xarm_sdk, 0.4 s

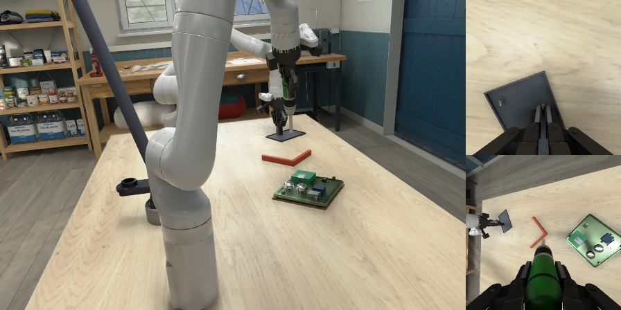R 387 110 1061, 17 44 -88, 4 -90 -44, 37. L 485 591 788, 0 0 -100, -14 99 0, 6. Camera 71 -945 1265, 12 93 -34, 99 -16 -7
right.set_servo_cartesian([386.9, 110.0, 1060.7, -153.3, -10.0, -2.4])
right.set_gripper_position(366)
left.set_servo_cartesian([485.3, 590.8, 788.1, 179.9, 0.1, -171.9])
left.set_gripper_position(60)

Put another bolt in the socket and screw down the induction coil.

right.set_servo_cartesian([386.8, 109.8, 1061.9, -153.2, -10.1, -2.4])
right.set_gripper_position(282)
left.set_servo_cartesian([484.4, 590.5, 786.1, 179.9, 0.1, -171.9])
left.set_gripper_position(0)
